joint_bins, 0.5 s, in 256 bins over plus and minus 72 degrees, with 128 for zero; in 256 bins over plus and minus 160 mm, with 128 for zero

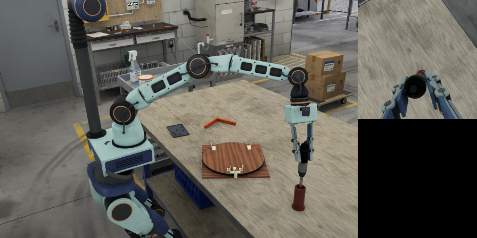R joints 31 57 -24 45 4 73 63, 513 -513 990, -9 -30 -95, -96 29 0, 30. Torso joints 331. Base. Camera -314 -1274 1635, 38 83 -41, 90 -44 -6

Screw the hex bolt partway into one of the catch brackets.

121 114 126 141 126 130 128 29 128 128 128 128
